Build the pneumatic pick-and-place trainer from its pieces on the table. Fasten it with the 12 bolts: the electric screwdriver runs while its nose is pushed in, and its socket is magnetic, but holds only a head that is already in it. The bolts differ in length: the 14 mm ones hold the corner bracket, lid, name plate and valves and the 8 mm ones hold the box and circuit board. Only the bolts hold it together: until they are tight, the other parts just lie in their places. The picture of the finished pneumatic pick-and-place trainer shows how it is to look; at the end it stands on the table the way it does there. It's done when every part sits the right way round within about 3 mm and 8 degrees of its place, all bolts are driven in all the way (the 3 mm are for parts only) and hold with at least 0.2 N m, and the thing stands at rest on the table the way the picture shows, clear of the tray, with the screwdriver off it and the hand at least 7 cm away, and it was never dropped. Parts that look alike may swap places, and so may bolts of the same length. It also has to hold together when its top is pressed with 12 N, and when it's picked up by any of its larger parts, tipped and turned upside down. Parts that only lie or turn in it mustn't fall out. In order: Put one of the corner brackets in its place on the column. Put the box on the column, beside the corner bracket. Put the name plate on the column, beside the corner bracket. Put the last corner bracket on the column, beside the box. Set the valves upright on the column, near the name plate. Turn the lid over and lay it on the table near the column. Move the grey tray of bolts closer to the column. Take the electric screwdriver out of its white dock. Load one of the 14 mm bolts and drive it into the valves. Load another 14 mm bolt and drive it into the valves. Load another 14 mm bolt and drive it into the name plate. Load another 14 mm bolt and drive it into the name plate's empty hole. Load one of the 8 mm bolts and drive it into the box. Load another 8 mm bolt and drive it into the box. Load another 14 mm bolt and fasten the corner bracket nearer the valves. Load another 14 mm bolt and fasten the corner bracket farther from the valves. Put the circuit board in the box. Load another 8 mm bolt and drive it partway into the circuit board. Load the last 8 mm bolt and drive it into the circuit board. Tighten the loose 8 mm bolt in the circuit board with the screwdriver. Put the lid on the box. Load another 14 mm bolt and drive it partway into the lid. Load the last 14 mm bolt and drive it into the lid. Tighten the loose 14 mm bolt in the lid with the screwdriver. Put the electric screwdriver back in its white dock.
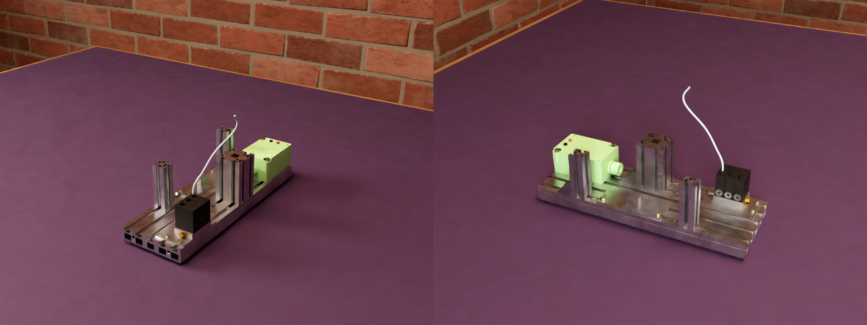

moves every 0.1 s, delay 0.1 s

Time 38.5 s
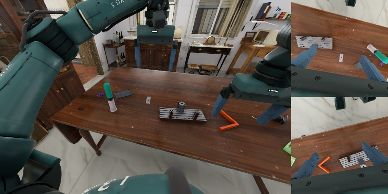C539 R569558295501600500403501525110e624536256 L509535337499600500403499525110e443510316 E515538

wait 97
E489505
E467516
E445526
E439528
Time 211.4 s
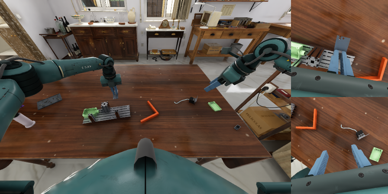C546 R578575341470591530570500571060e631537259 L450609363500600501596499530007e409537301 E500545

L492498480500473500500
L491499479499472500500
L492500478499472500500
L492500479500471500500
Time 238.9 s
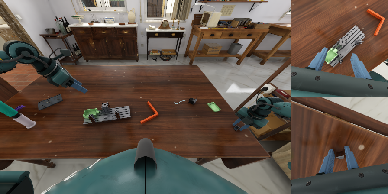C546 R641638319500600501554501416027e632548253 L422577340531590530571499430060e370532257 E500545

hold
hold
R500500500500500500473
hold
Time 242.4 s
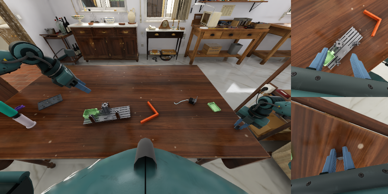C546 R641634319500600501554501416017e632546251 L431577339534589531568499427050e372531261 E500545

R486478503498501503500e501493499 L550500495504506496494
R475481504498501505500 L552500495505507496500
R464483507498501507500 L553500495505507496494
R456486507496501509500 L553502495504506496500
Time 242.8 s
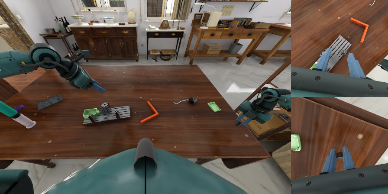C546 R633625321495600499553502415017e633544252 L452577337541585533562501421039e376528269 E500545

R452485509496501510500 L553500496504506496494
R452486508496501509500 L552500496505506496500
R452486507497501509500 L552500495505507496497
R451486508497501510500 L554499495505507496500
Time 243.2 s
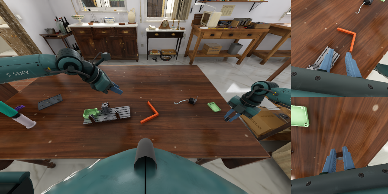C546 R614619324482598494551504414017e631545256 L474577336548580535555503416028e384527281 E500545

R452486508497501510500e495499515 L553499495505506496500e529497528
R453486508497501509500 L552500495504506497500
R452485507496502509500 L552500495504506497500
R451485508496502510500 L552500495505506496500
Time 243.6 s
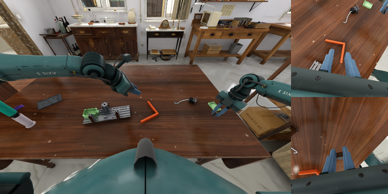C546 R594612327469595490549507413017e629544263 L496576334555576535547506412028e398525293 E500545

R451486508496501510500 L549502496505506496503e534503523
R452486508497501509500 L543505498504505497500
R453485508497501509500 L536509501503504497497
R453486508497501509500 L526513504
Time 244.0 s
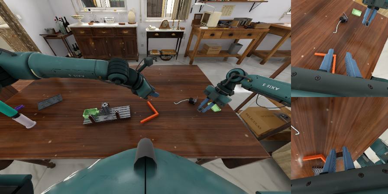C546 R573607330456589486546509412017e624546271 L516578332561571534540510409031e411529302 E500545

R452486508497502510500 L518512506
R452485508497502510500 L511509505
R453485507497501509500 L506505503
R452485508497501509500
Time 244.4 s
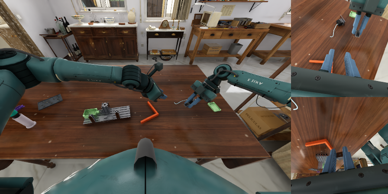C546 R555601333446582484543511410017e620547277 L523583334562570534539510408027e416532304 E500545

R453485509497502509500 L500501500
R458486508497501508500
R466488506497501507500
R477492504498501505500
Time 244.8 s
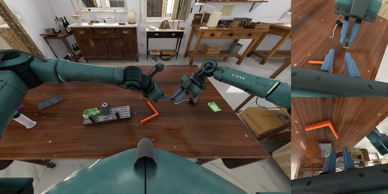C546 R536595337436574481540511409017e613549285 L523583334562570534539510409027e416532304 E500545

R487496502499501503500
R494498501
hold
hold
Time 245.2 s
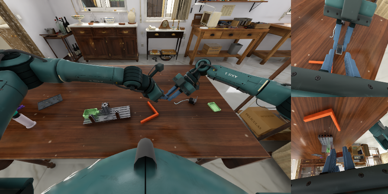C546 R529593338432571480539511409017e610550288 L523583334562570534539510409027e416532304 E500545

hold
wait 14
L502502502499500500500
L504504503497500499500
L507508504497501499500
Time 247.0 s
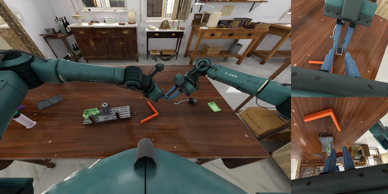C546 R529593338432571480539512409017e610550288 L524584335562570534539509408027e417532304 E500545

L509509505497501499500e509503503
Re500498500 L509510505
L507508504
L504504502
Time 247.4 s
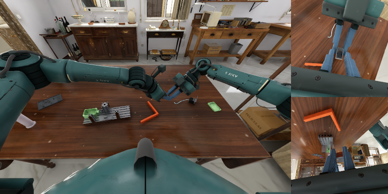C546 R529593338432571480539512409017e610550288 L528588337564571531538505408027e421534306 E500545

L501503501
hold
L501500500500500500473
hold
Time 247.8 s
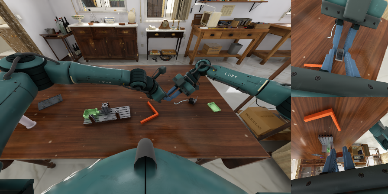C546 R529593338432571480539512409017e610550288 L528589337564571531538505408027e422535306 E500545

hold
hold
hold
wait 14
R500500500500500500514
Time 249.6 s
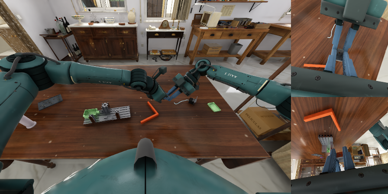C546 R529593338432571480539511409017e610550288 L528589337564571531538505408017e422535306 E500545

R500500500500500500510
hold
hold
hold
R502498501
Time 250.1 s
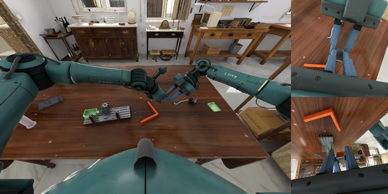C546 R529593338432571480539511409027e610550288 L528589337564571531539505408017e422535306 E500545

R505495502
R509491503
R512487503 L499500500
R515484504501499500500 L497500499499498500500
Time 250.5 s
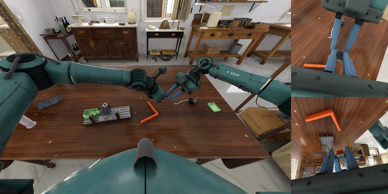C546 R533590339432571480539511409027e611548288 L528589337564571531539505408017e422535306 E500545

R516483505502498500506 L493501499498495499500
R518486504505494499500 L486502499496490498500
R519490501508489498507 L477503500494484497500
R520493500513484496500 L468505499492478497500
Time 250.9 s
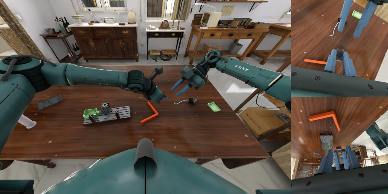C546 R539585340434572480544516412035e612546287 L524589337561571534548501412017e419536305 E500545

R520495499517480495505 L463506499490475497500
R520497498519478495500 L461507499490473496500e475509489
R520498498519478495506e505494495 L460508499490473496500
R521498499519477494500 L460508498489473496500
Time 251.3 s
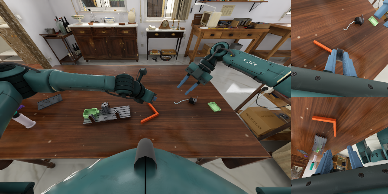C546 R549582340446582482571532438046e614543285 L506591336549574546579485440017e406540300 E500545

R520496500519477494505 L460506498489473496500
R520500499518477495500 L459509497489473497500
R520498500519477495505 L460507498489473496500
R520497500519477495500 L459506497489472496500
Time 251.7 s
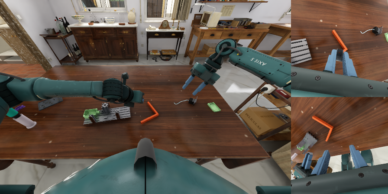C546 R556582340457589488587538470055e616542282 L491595335536578550593475473017e400543295 E500545

R520496500519477495503 L459507497489472496500
R520497500519477495500 L459507497489473497500
R519497500520477494500 L459508496489473497500e483499485
R518497501519478494500 L461507495490473496500
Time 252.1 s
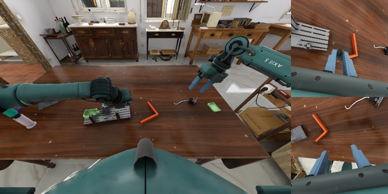C546 R566581340467594503593532517059e622540275 L472599334519586548592468521017e390545287 E500545

R519496501519477495500 L461507495490473496500
R519497501519477495500 L460508495489473496500
R519496500519477495504 L459508495489473497500
R516496500517479495500 L460508495489473497500
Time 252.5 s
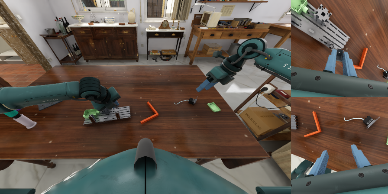C546 R574579340470593519583515554060e627540266 L455602331507592540574469559017e383546280 E500545

R514497500515482496500 L461507495489473496500
R510498500511487497497 L462507495490473496500
R506498500507492498500 L461507495490473496500e488496484
R502498501503496499500e501500497 L462507494489473496500
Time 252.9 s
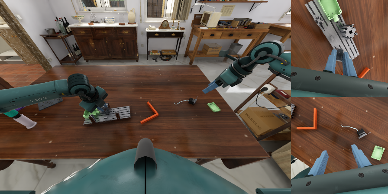C546 R578578340470591528571502570060e630540260 L441604329500596528547475585017e379546275 E500545

L461506494489473496500e490498484
Re500494499 L461506494489473497500
R500502499 L463508494489474497500e493504486
L468507496491477497500
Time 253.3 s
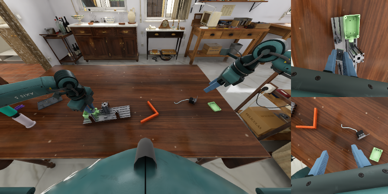C546 R578577341470591529570500572060e630540259 L423607327498599510504490599017e374544267 E500545

L473515495492480497500
L481518498495486498500
L489524498497492499500
L495527499
